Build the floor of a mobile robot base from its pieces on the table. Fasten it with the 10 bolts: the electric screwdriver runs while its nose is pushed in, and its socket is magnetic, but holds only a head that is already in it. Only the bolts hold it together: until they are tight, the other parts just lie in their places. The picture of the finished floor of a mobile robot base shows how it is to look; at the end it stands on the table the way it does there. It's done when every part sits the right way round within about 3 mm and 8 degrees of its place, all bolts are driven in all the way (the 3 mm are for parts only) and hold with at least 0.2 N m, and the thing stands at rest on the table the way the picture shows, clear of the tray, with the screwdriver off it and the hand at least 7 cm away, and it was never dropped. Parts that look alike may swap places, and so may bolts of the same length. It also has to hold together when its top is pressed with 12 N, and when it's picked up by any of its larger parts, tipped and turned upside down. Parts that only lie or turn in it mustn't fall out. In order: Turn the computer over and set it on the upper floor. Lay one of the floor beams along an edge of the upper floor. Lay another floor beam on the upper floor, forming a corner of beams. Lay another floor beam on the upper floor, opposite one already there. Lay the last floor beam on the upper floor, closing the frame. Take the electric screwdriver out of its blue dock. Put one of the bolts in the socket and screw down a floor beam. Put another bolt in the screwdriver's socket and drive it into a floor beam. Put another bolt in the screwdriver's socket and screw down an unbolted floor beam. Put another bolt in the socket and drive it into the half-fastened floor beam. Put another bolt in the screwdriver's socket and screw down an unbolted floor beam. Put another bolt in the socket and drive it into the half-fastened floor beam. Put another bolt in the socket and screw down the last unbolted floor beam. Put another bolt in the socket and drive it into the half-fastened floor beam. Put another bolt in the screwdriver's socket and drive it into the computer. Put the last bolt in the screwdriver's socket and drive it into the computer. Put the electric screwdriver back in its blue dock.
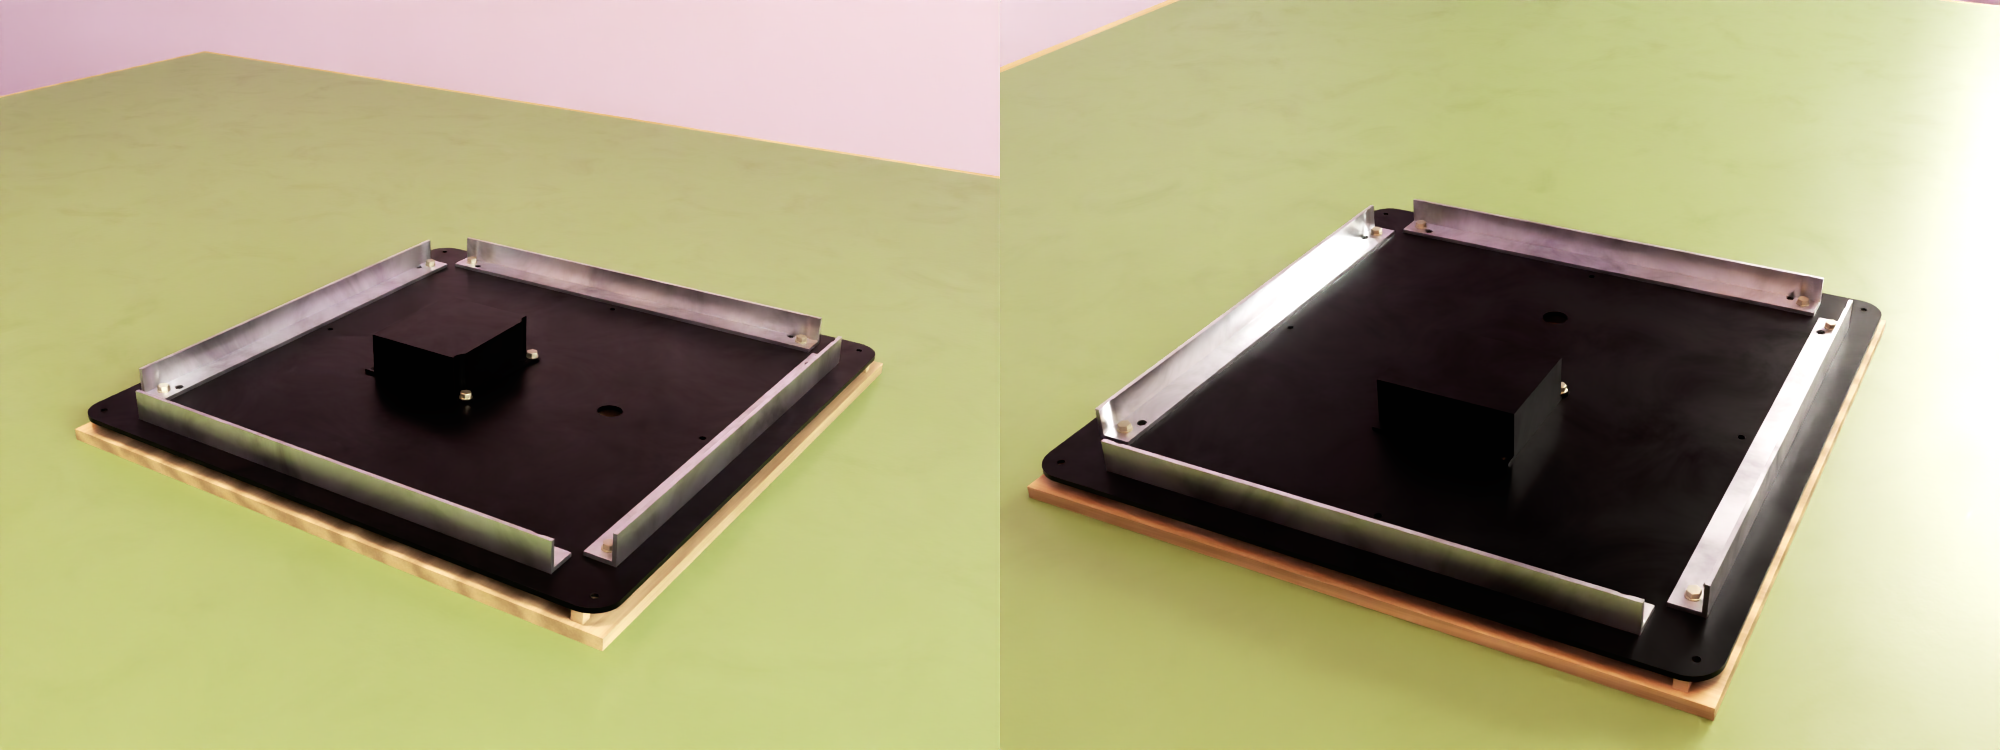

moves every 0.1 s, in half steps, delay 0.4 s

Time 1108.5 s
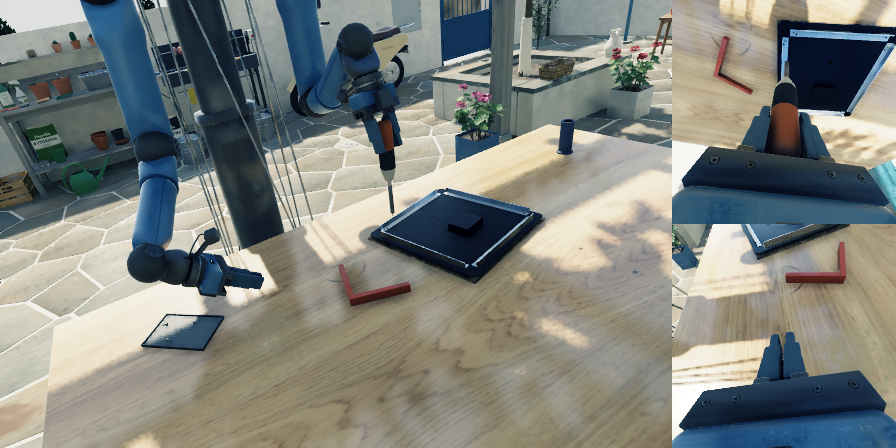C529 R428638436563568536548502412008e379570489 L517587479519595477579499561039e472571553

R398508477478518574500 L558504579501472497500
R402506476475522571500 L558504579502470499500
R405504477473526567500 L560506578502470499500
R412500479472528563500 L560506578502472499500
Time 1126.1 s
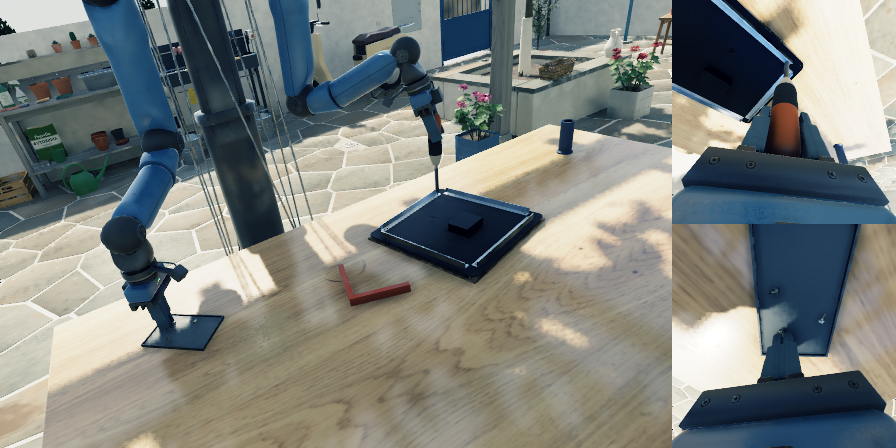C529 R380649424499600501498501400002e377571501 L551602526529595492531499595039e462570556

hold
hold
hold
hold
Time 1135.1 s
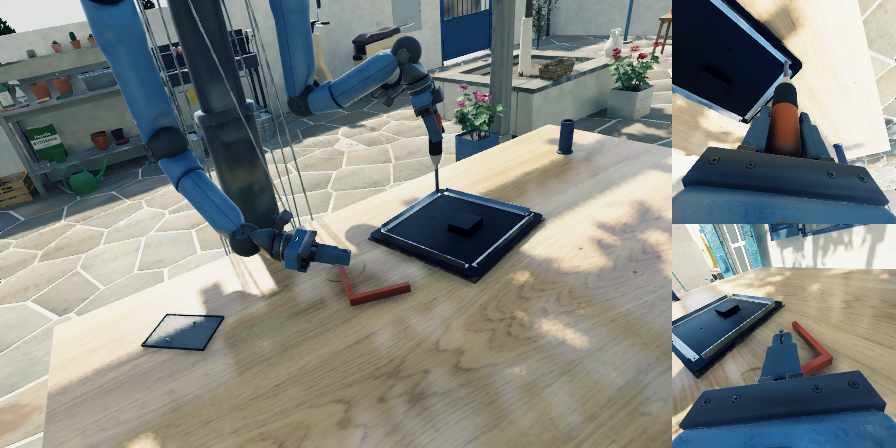C529 R485631440595524482482499402002e382571496 L552602526529595493531498595039e463570556

L494498502
hold
L497498499
L499500498
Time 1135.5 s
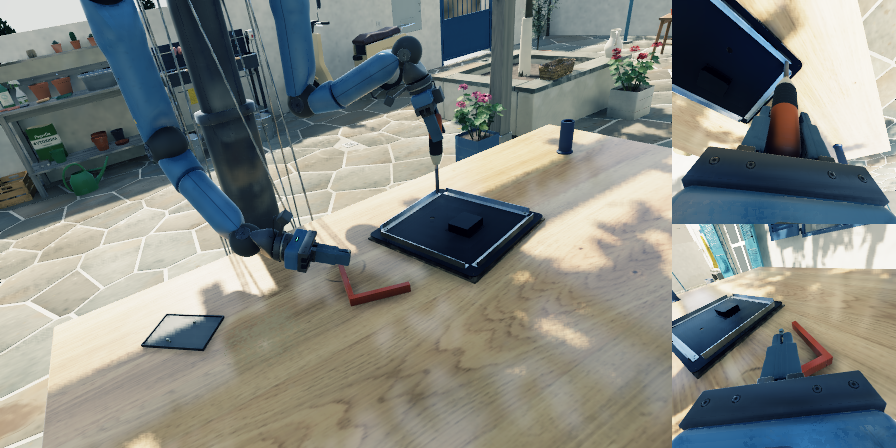C529 R485631440595524482482499402002e382571496 L552602526529595492531498595039e463570556

hold
L500498500
L500500500
hold
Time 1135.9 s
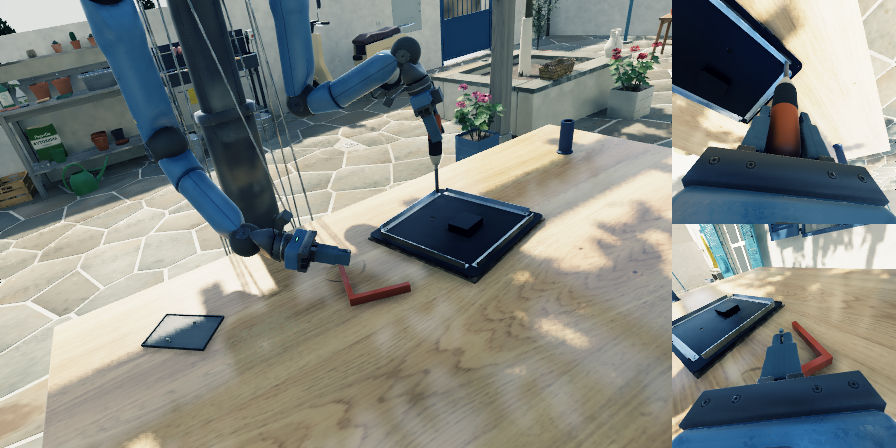C529 R485631440595524482482499402002e382571496 L551603526529595493531498595039e462570556

L499498503
hold
hold
hold
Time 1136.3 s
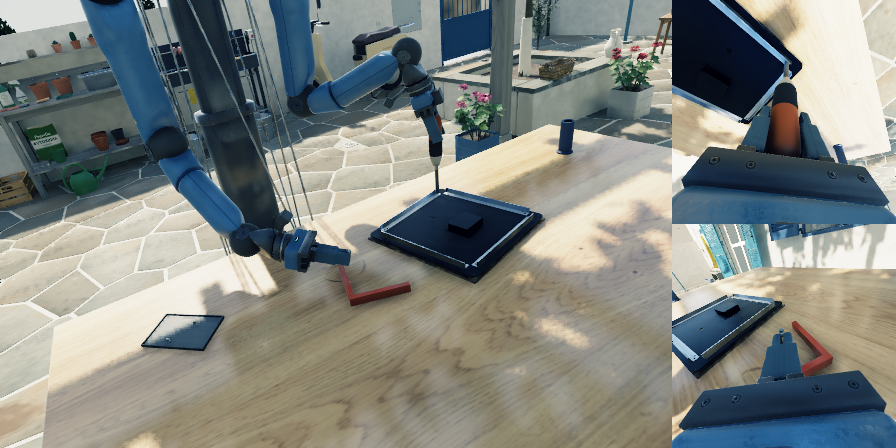C529 R485631440595524482482499402002e382571496 L552603526529595493531498595039e463570556

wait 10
L498500501
L497502499
L497506499
L500510500
L500510500
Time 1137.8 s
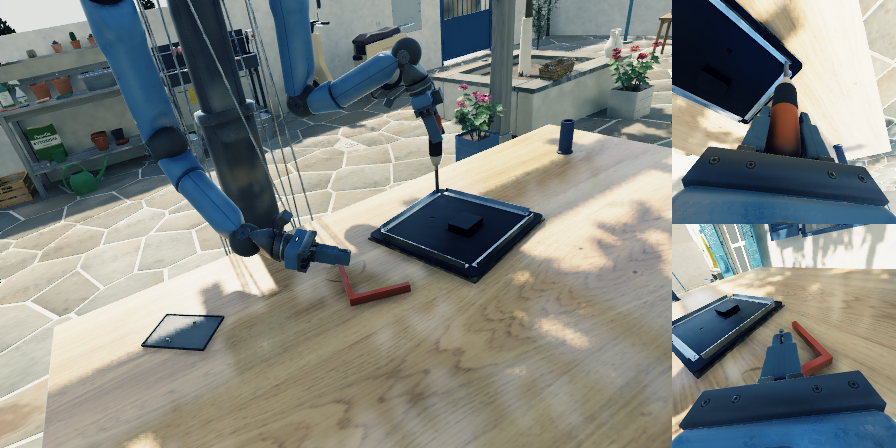C529 R485631440595524482482499402002e382571496 L552603526529595492531498595039e462570556

hold
hold
L500508500
hold
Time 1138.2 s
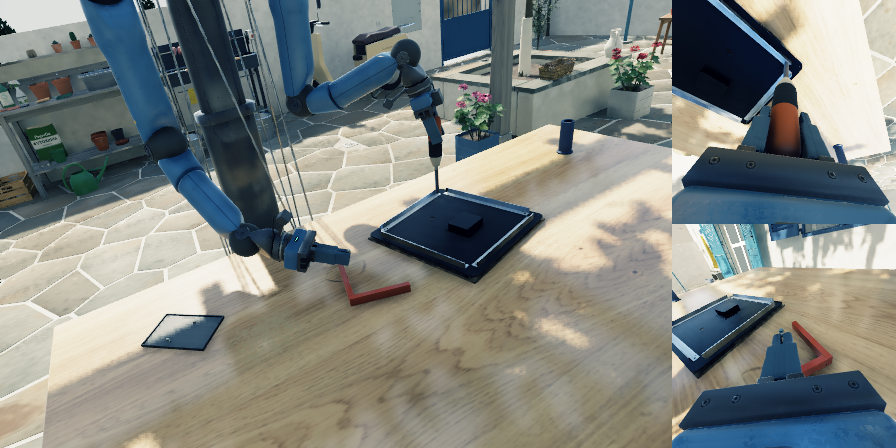C529 R484631440595524482482499402002e382571496 L551604526530595493531498595039e462570556

hold
L500508500
hold
L498508501
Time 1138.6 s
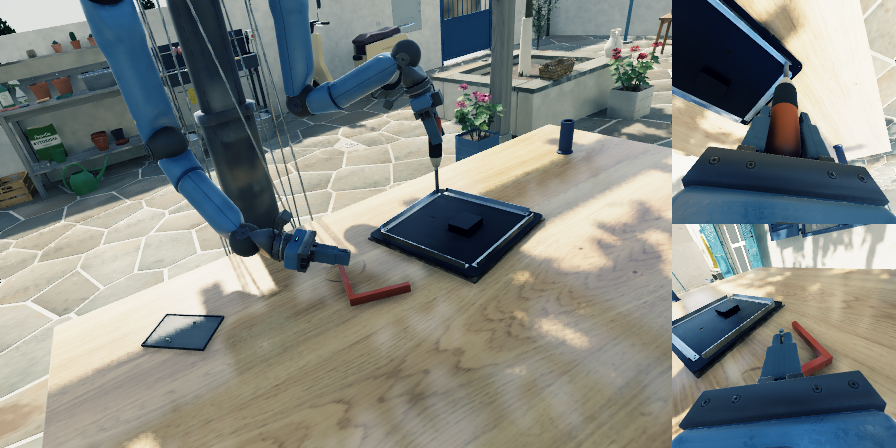C529 R484631440595524482482499402002e382571496 L551604526530595493531497595039e462570556

L500508500
L500508500
L500510500
hold
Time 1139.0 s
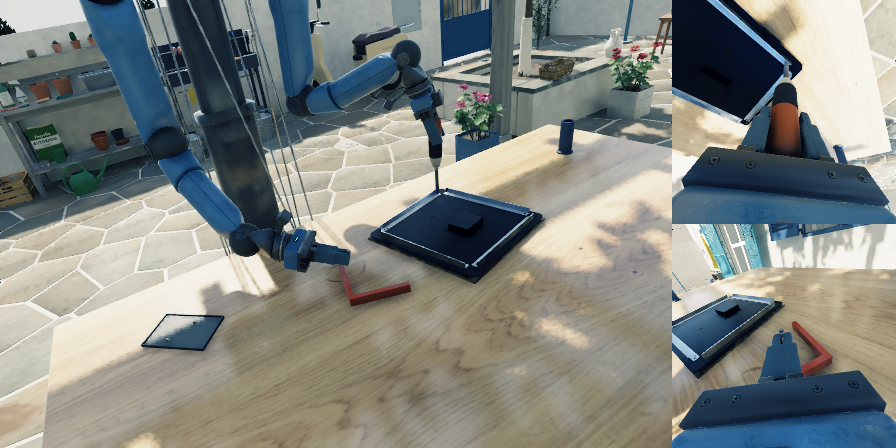C529 R484631440595524482482499402002e382571496 L551604526530595493531497595039e462570557

hold
L500510500
hold
L500510500
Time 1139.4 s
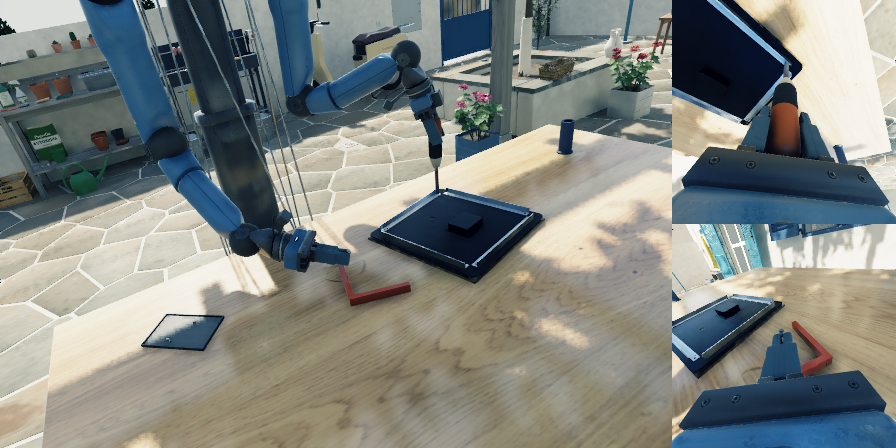C529 R484631440596524482482499402002e382571496 L551605526530595493531497595039e462570556

hold
hold
hold
hold
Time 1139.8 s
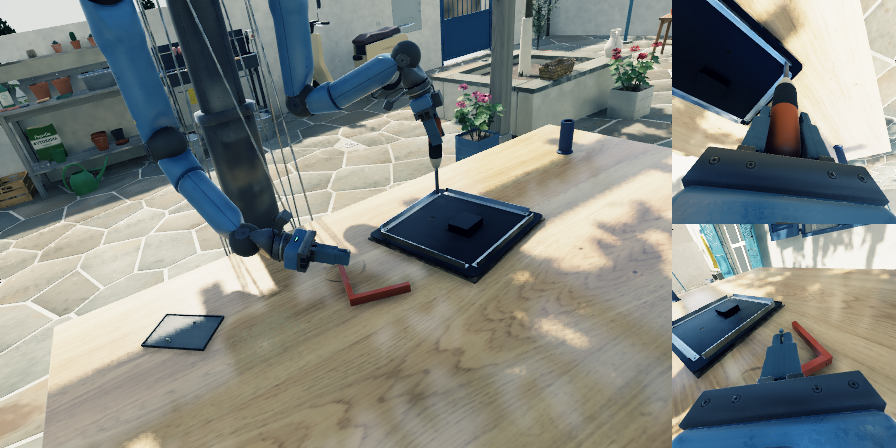C529 R484631440596524482482499402002e382571496 L551605526530595493531497595039e462570557

hold
hold
hold
hold
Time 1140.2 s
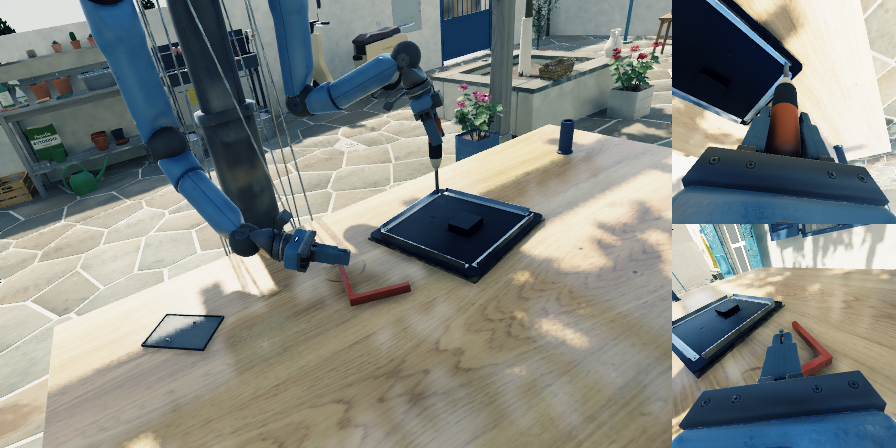C529 R484631440595524482482499402002e382571496 L551605526530595493531497595039e462570557

hold
hold
hold
hold
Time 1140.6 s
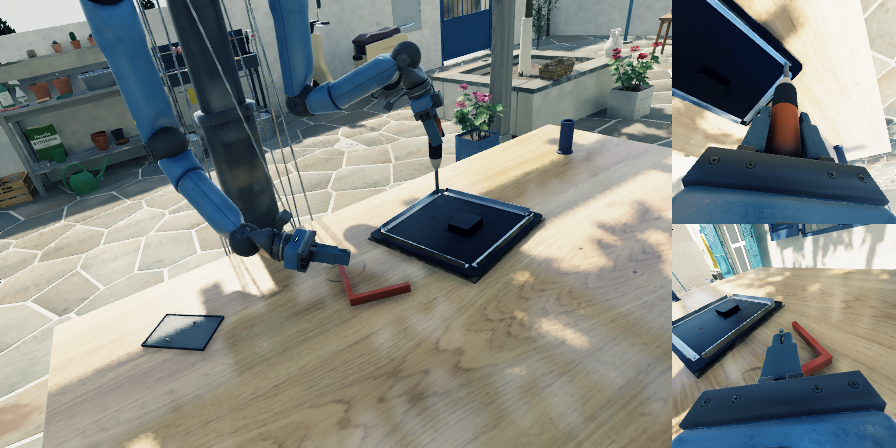C529 R484631440595524482482499402002e382571496 L551605526530595493531497595039e462570557

hold
hold
hold
hold
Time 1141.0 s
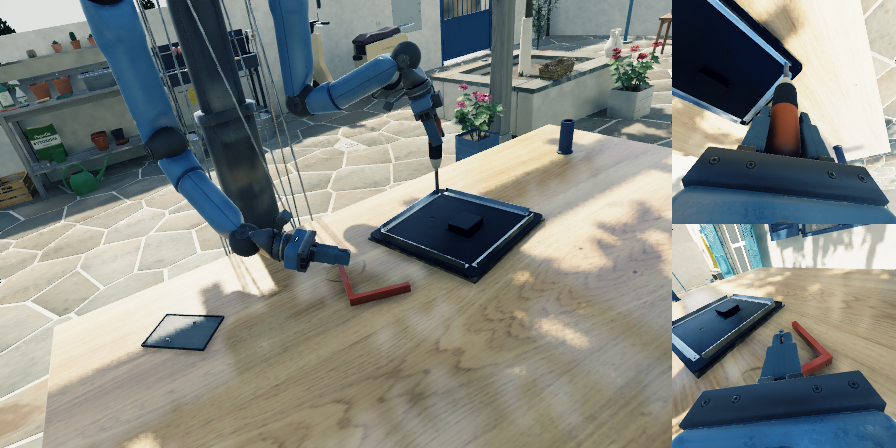C529 R484631440595524482482499402002e382571496 L551605526530595493531497595039e462570557

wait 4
L500504500
L500498500
L500496500
L500496500
L498496501
L498498501
L498500501
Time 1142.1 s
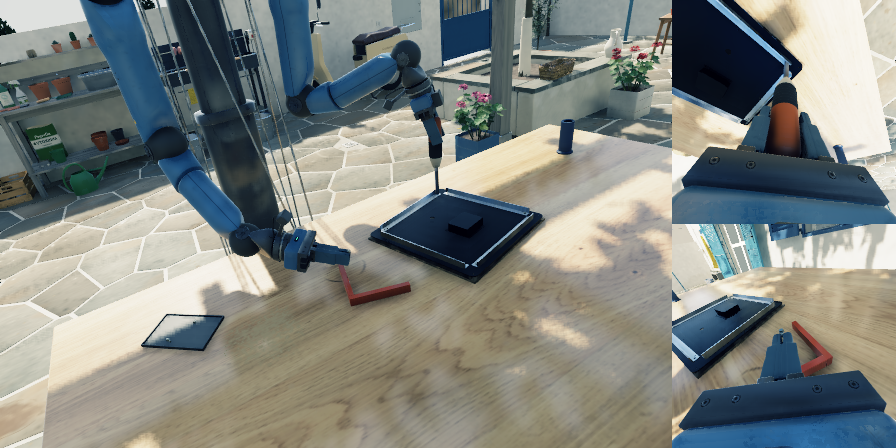C529 R484631440595524482482499402002e382571496 L551604526530595493531497595039e462570556

L498504501
L498508501
L498512501
hold
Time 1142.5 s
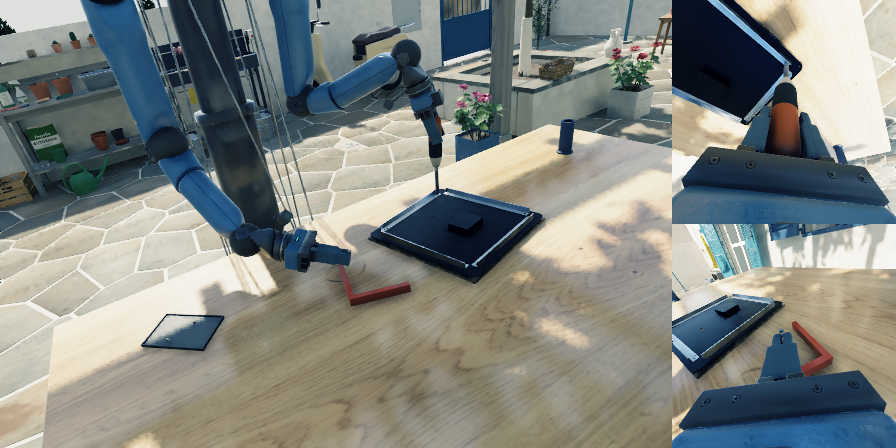C529 R485631440595524482482499402002e382571496 L551604526529595493531498595039e462570556

hold
hold
hold
hold
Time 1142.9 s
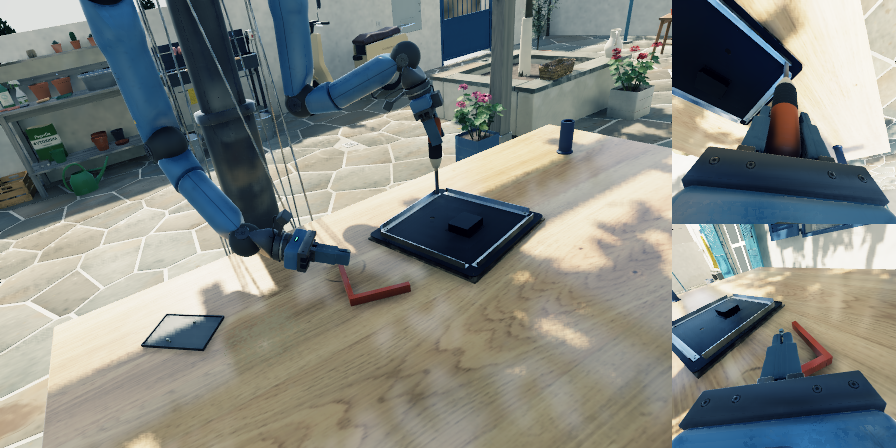C529 R484631440595524482482499402002e382571496 L551605526530595493530498595039e461570557

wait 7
L500504500
L500496500
L498486501
L498476501
L494462494500502500500
L482454479500508500500
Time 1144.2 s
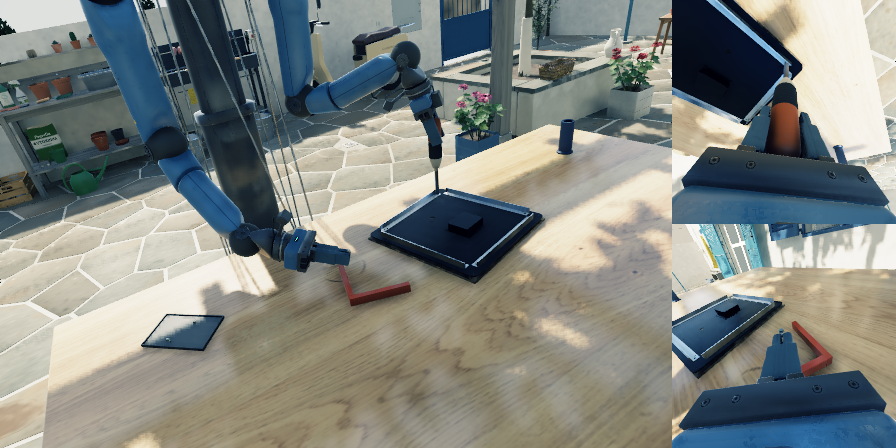C529 R484631440595524482482499402002e382571496 L551605526530595493531498595039e462570557

L469456460500516500500
L457468439500526500500
L449480425498532501500
L444482422498532501500
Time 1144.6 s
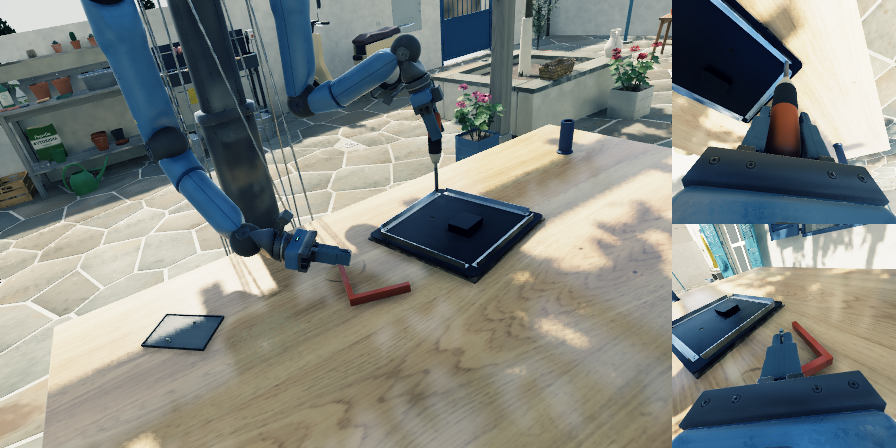C529 R485631440595524482482499402002e382571496 L550599525529595492532498595039e463570556

L441480424500532500500
L441478424500534500500
L440478422498534501500
L440482417498534501500
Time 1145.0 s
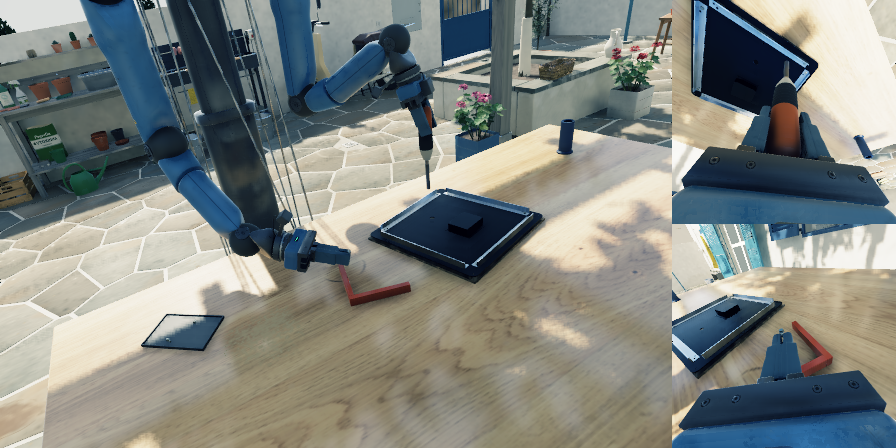C529 R485631440595524482482499402002e382571496 L541593511527595487551498586039e464570558

L442484415498534501500
L444482416498534501500
L441480419501534502500
L438478422501534502500
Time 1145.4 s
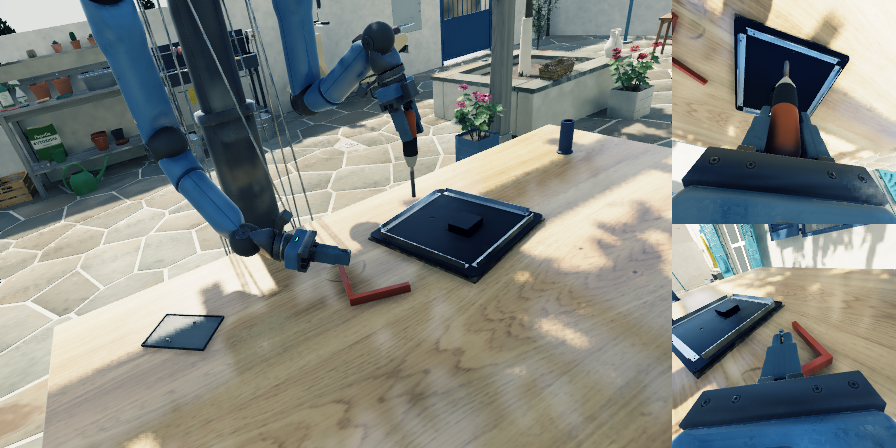C529 R485631440595524482482499402002e382571496 L529589496524595481568497573039e467571558

L438478422498534501500
L440478422498534501500
L440480422498534501500
L440480422498534501500
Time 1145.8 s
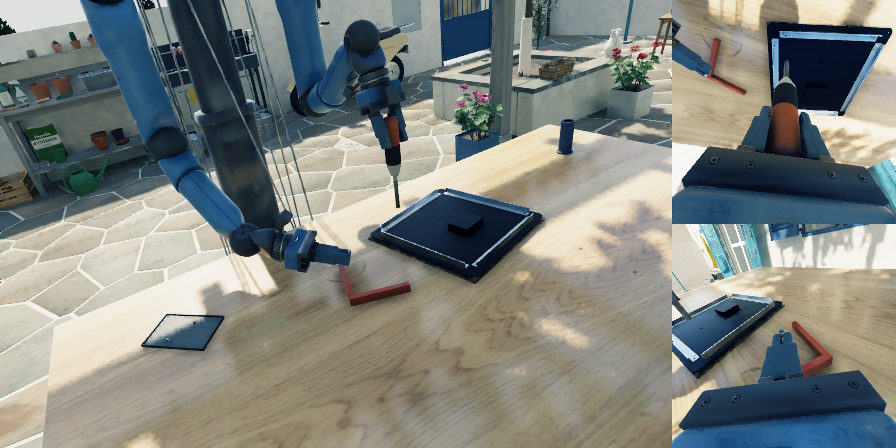C529 R485631440595524482482499402002e382571496 L515585475517596476586498551039e474571549

L442484421500530500500
L442488421500522500500
L445496424498516501500
L452504437
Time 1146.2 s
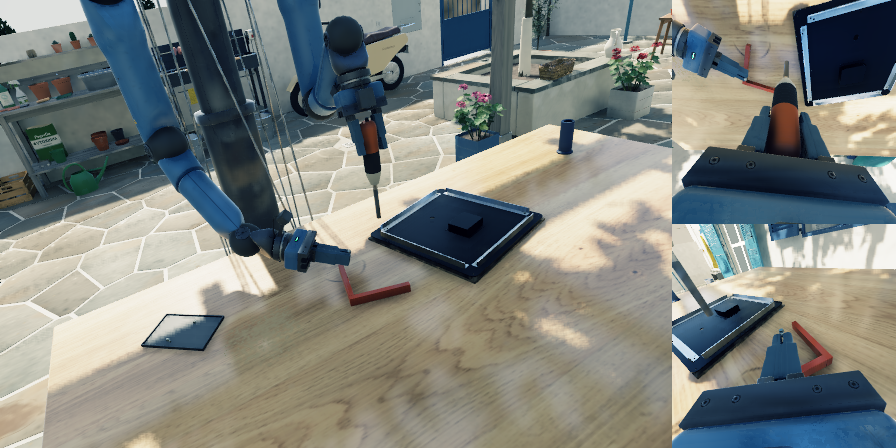C529 R485631440595524482482499402002e382571496 L501581458510595472596498527039e476569537

L465510455
L481514482
L494514500
hold
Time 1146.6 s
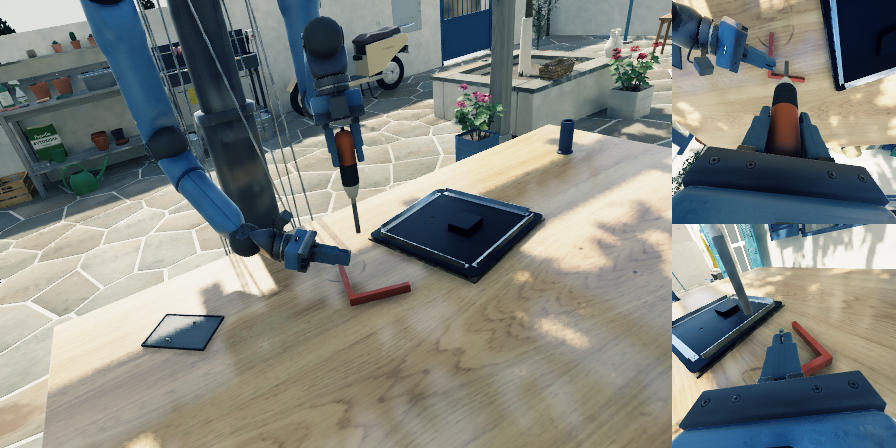C529 R485631440595524482482499402002e382571496 L489580441505595471599498512039e476566525

hold
R498498501 L500498500
hold
hold
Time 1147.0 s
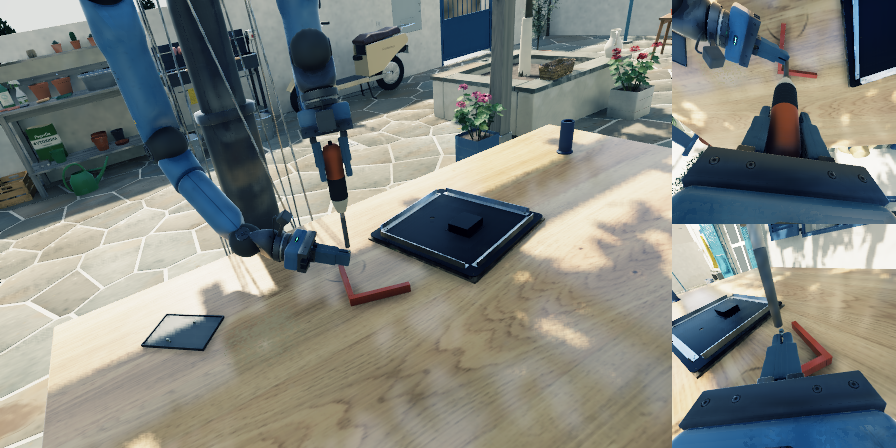C529 R485631440595524482482499402002e382571496 L485584438505595470599498512039e475566525

hold
hold
hold
hold
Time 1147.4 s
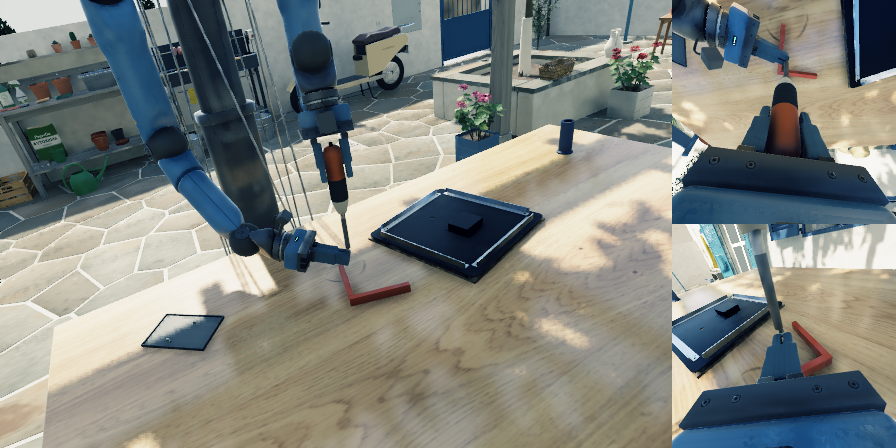C529 R484631440595524482482499402002e382571496 L485584438505595470599498512039e475566525

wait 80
L500498500
R502498499 L499502498
L499506498
L500506500
L500506500
R500496500499500498500 L500506500
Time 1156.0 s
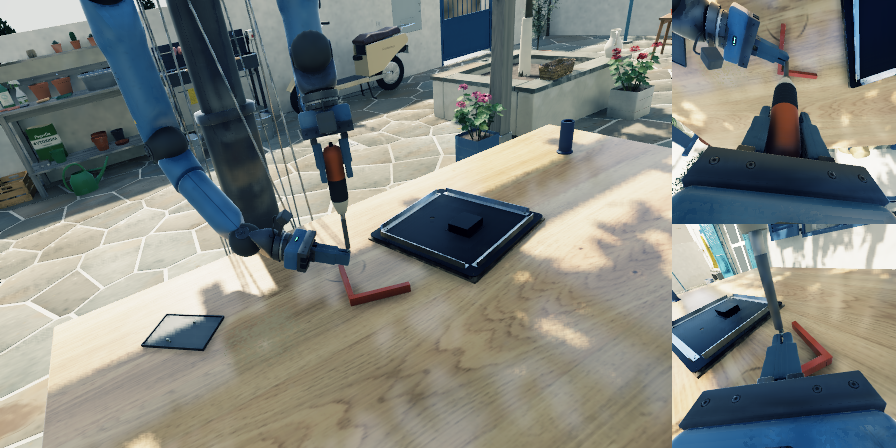C529 R484631440595524482482499402002e382571496 L485584437505595470599498512039e475566525

R503494501498500494500 L499506503
R503494501498500490500 L499506503
R503494501497500486500 L500506500
R504494499496500482500 L500506500
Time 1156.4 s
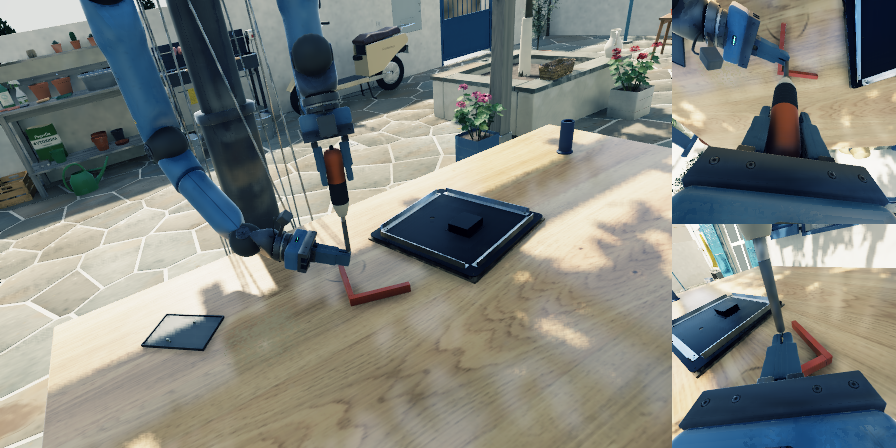C529 R485632440595525482482499402002e382571496 L485586437505595470599498512039e475566525

R504494499496500478500
R504494501496500478500 L496502501
R504494501496500482500
R503494501496500484500 L497502499
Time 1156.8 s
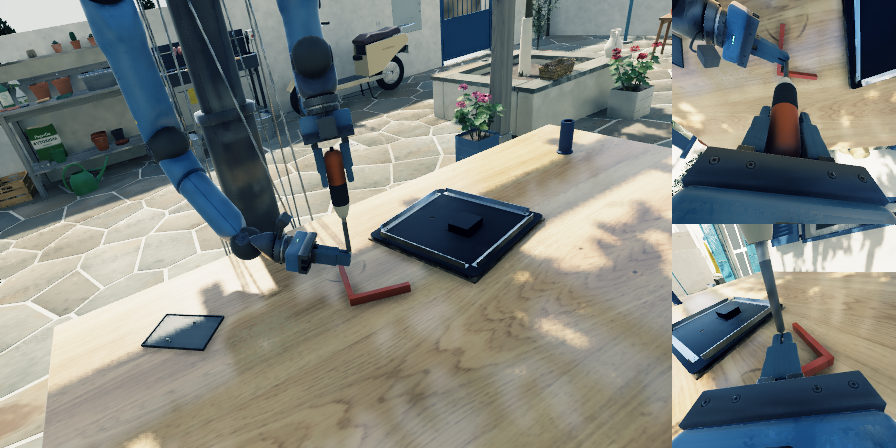C529 R485631440597517482481499402002e385570493 L486586437506595471599497512039e475567525

hold
R500496500 L500502500
L499502503
L499502504
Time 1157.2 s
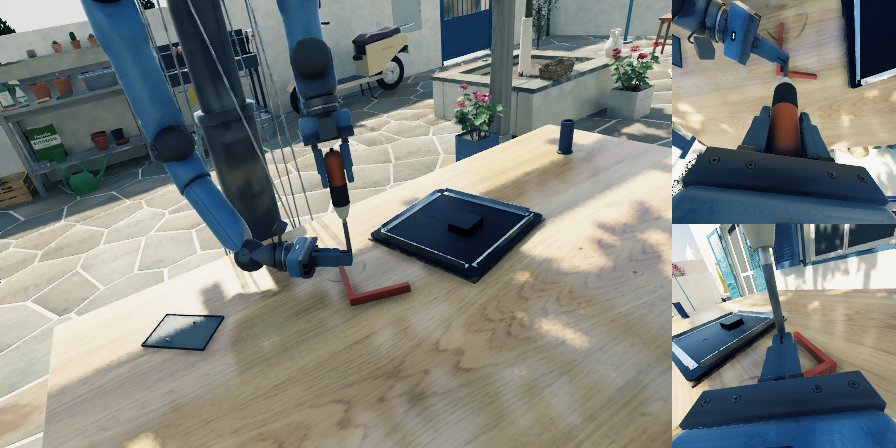C529 R486631440598504481481499402002e390569489 L485586437506595470599497512039e475567526

L499498503
L498496501
L498496501
hold
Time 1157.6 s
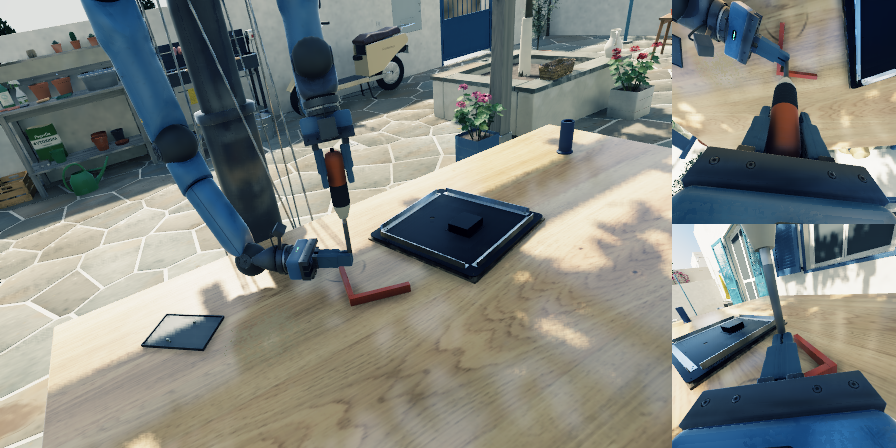C529 R486631440598501481481500402002e392568486 L486586437506595470599498512039e475567526

hold
hold
hold
hold
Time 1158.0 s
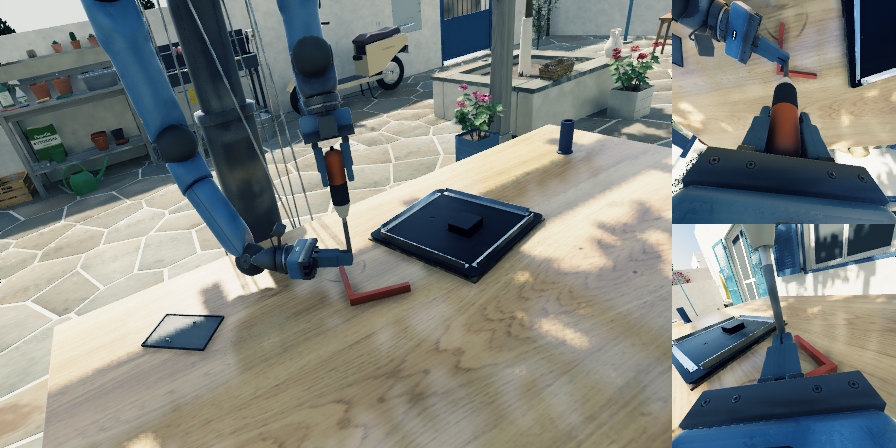C529 R486631440598500481481499402002e392568486 L486586437506595470599498512039e475567525

hold
hold
hold
L498498501
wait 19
L498492501
L500484500
L501476497
L501472497
L502480499
hold
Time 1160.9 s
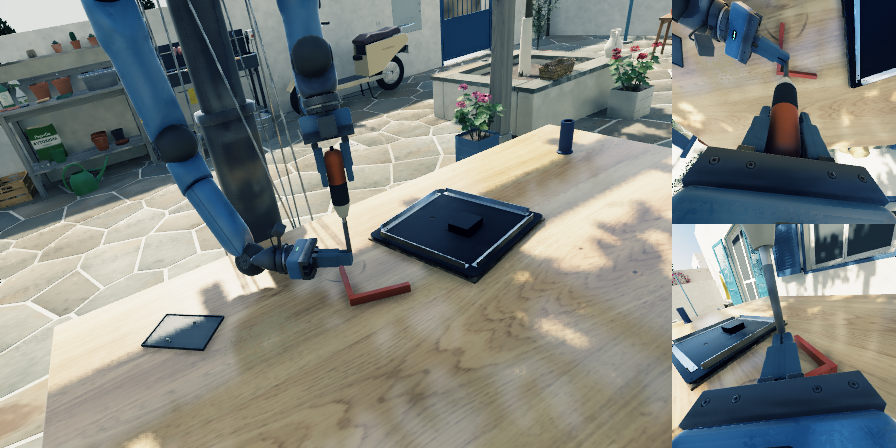C529 R486630440598500481481499402002e392568486 L486585437506595470599498512039e475566525

L500494500
hold
hold
hold
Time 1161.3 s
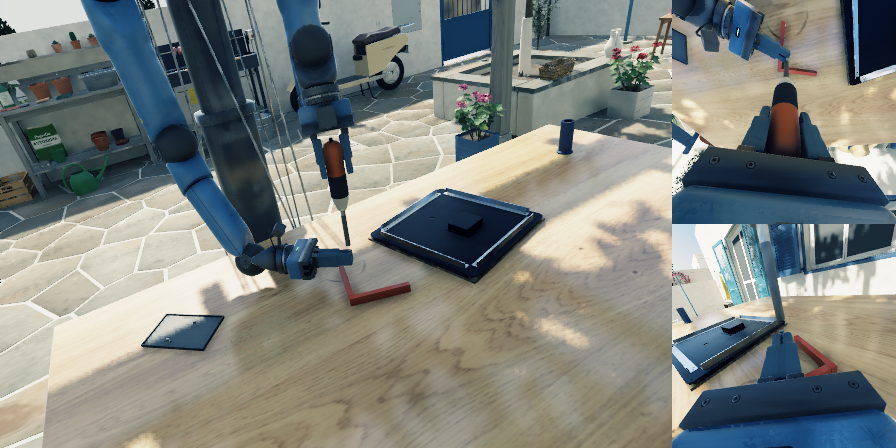C529 R486631440598500481481500402002e392568486 L486581437505595470599498512039e475566523

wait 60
L499500503
L500506506
L498510507
L498510505
L499508503
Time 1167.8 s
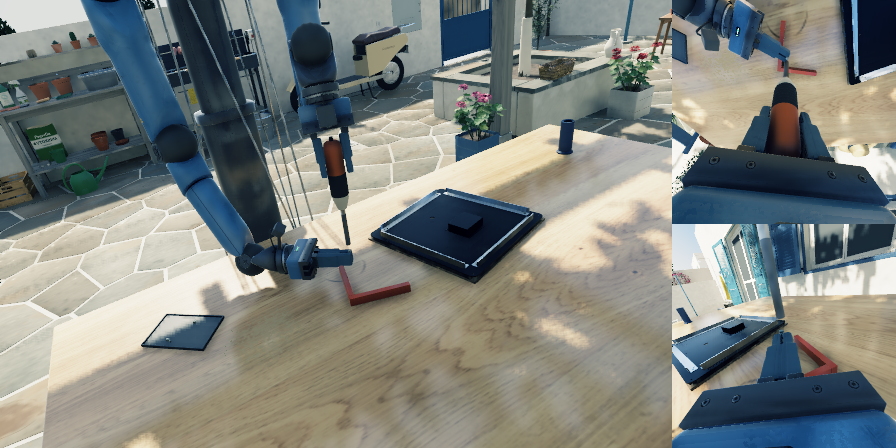C529 R486631440598500481481500402002e392568486 L486581436505595470599498512039e475566523

hold
L500500500
hold
hold
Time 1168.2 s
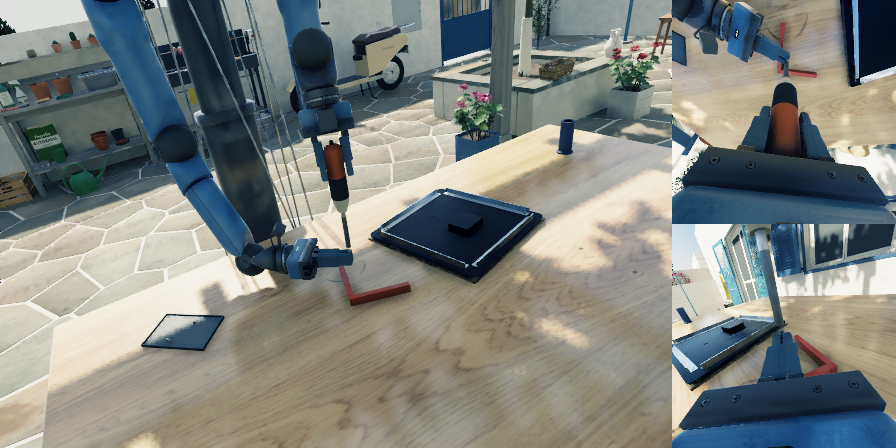C529 R486631440598500481481500402002e392568486 L486584437505595470599498512039e475566525

hold
hold
hold
hold
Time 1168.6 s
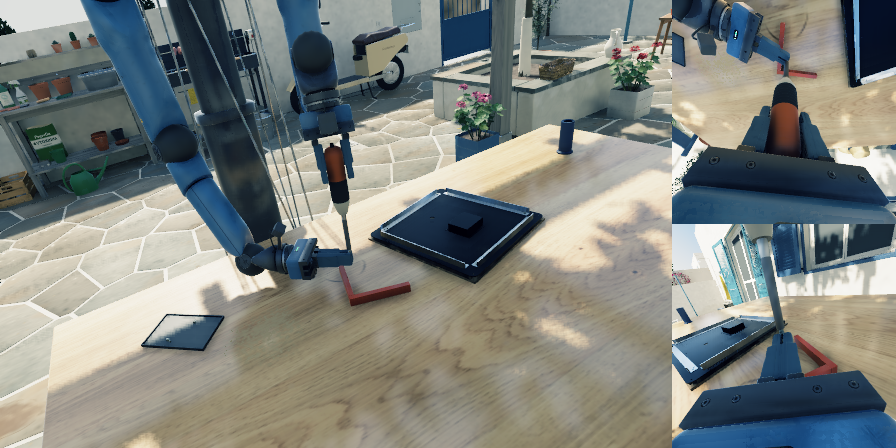C529 R486631440598500481481500402002e392568486 L486584437505595470599498512039e475566525

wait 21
L499500503
R501500502 L501502502
L500502500
L500502500
L500502500
L498504501
L498504501
L498506501
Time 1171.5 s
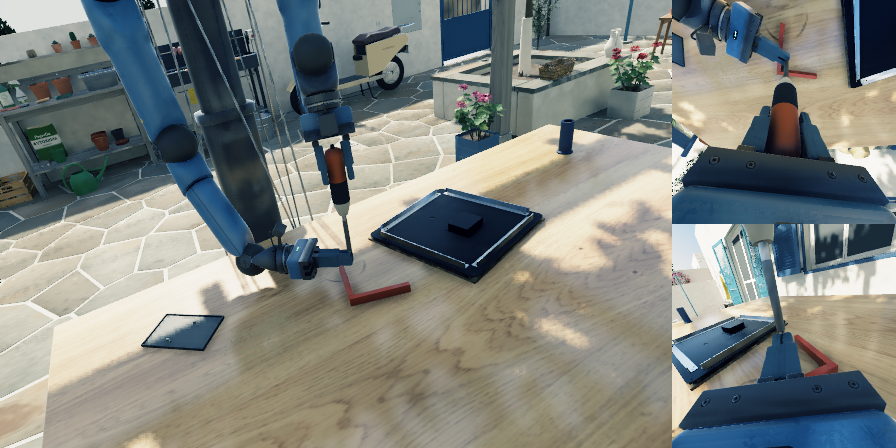C529 R486631440598500481481500402002e392568486 L486585437505595470599498512039e475566525

L499506503
hold
hold
L500502500
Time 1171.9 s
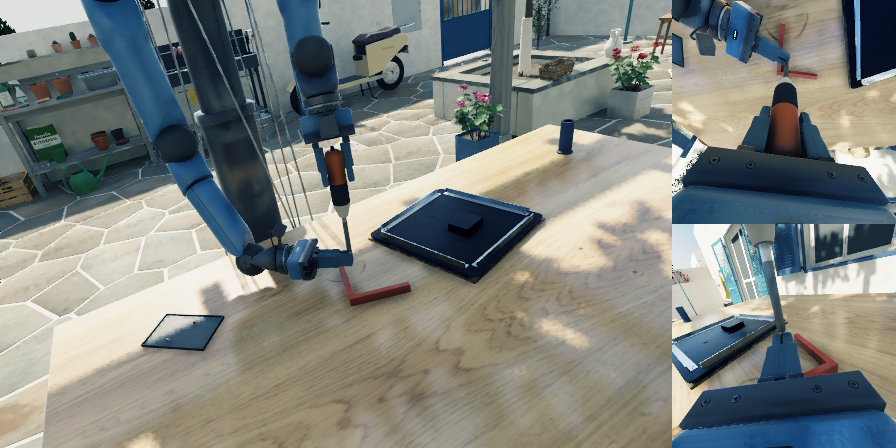C529 R486632440598501481481500402002e392568486 L486586437505595470599498512039e475567525

hold
L500504500500500500500
hold
L498500501
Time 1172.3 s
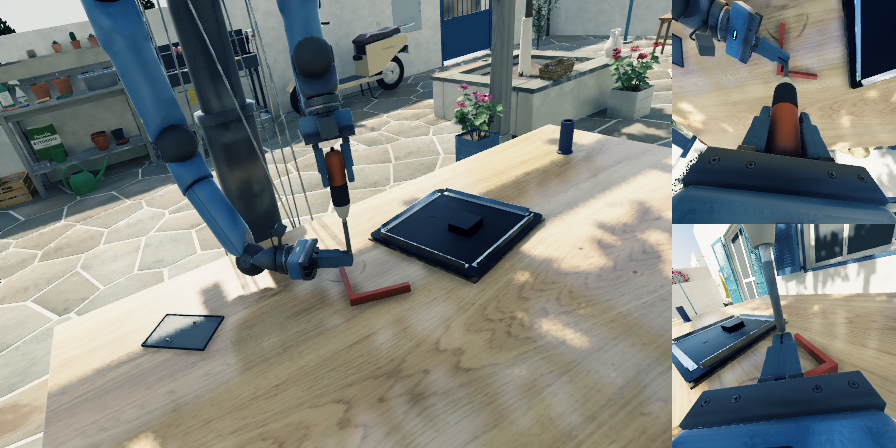C529 R486632440598501481481500402002e392568486 L486586437505595470599498512039e475567525

L498494501
L498492501
hold
hold
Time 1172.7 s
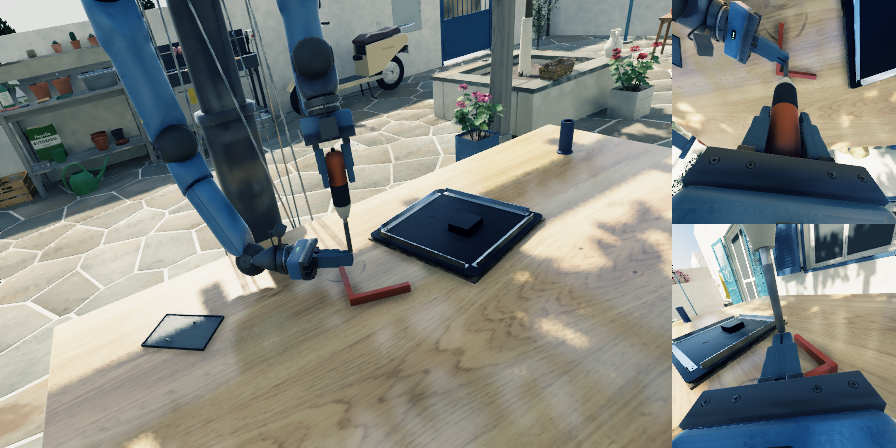C529 R486631440598501481481500402002e392568486 L486586437506595470599498512039e475567525

hold
hold
hold
hold
